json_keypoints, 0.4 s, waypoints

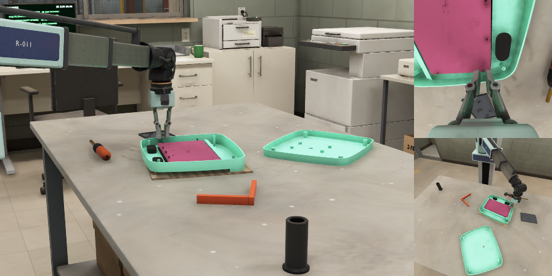R 662 454 60, 0 0 -100, -98 21 0, 11. Base. Camera 56 -1239 473, 40 89 -23, 91 -41 -1
{"arm": {"points": [662.3, 453.6, 179.5, 677.2, 450.6, 59.5, 647.3, 457.0, 59.5]}, "base": [0.0, 0.0, 0.000]}

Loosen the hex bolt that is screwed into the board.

{"arm": {"points": [662.3, 453.6, 163.6, 677.2, 450.6, 43.6, 647.3, 456.9, 43.6]}, "base": [0.0, 0.1, 0.000]}
